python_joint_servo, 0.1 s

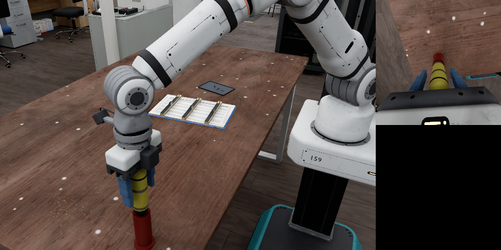R joints 33 43 78 -1 59 60, 592 -345 161, 0 0 -100, -100 5 0, 59. Torso joints 463. Base. Camera 979 -30 603, -76 -40 -51, -46 89 0
arm.servo_j([0.573, 0.742, 1.368, -0.009, 1.038, 1.054])
arm.gripper.move(0.059)
torso.move(0.463)
base.move(0.000, 0.000, 0.000)

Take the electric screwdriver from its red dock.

arm.servo_j([0.576, 0.740, 1.372, 0.000, 1.031, 1.046])
arm.gripper.move(0.019)
